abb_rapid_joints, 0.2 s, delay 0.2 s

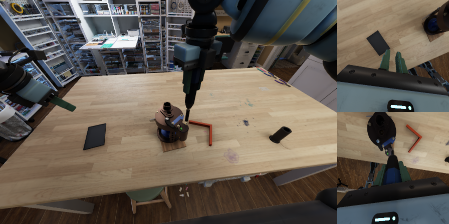R joints 140 27 -86 92 110 -103 44, 494 -114 338, -1 -1 -100, 40 -92 0, 32. L joints 129 64 -83 110 96 -82 12, 521 296 275, 31 -22 -93, -57 -82 1, 17. Torso joints 384. Base. Head -6 45. Camera 204 -9 529, 70 -8 -71, -11 -99 0
T_ROB_R: MoveAbsJ [140.0,27.2,-86.2,91.8,110.2,-103.0,44.0], vmax, fine, tool0;
T_ROB_R: g_MoveTo 31.6;
T_ROB_L: MoveAbsJ [129.3,64.5,-83.3,110.2,95.6,-82.0,12.0], vmax, fine, tool0;
T_ROB_L: g_MoveTo 16.6;
Set_torso [384.0];
Set_base [0.0,0.0,0.0];
Set_head [-6.3,44.9];

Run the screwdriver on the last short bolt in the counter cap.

T_ROB_R: MoveAbsJ [139.2,27.5,-86.5,92.8,109.6,-102.2,44.8], vmax, fine, tool0;
T_ROB_R: g_MoveTo 0.0;
T_ROB_L: g_MoveTo 16.0;
